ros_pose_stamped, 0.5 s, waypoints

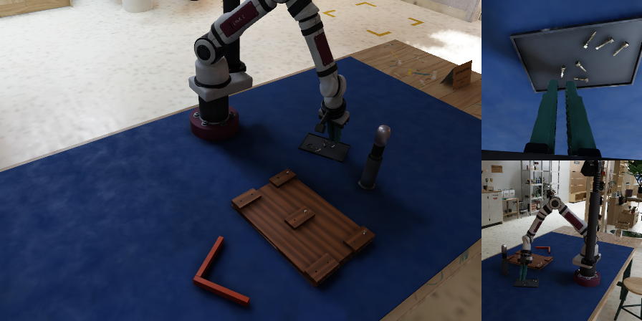R 317 263 38, -9 35 -93, -97 -25 1, 9. Camera 923 -510 741, -63 42 -65, 55 83 1
pose: {position: {x: 0.3174, y: 0.2630, z: 0.0382}, orientation: {x: -0.776, y: 0.603, z: 0.147, w: 0.111}}
gripper: {position: 0.0090}

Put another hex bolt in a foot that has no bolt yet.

pose: {position: {x: 0.3198, y: 0.2537, z: 0.0164}, orientation: {x: -0.769, y: 0.607, z: 0.156, w: 0.124}}
gripper: {position: 0.0191}
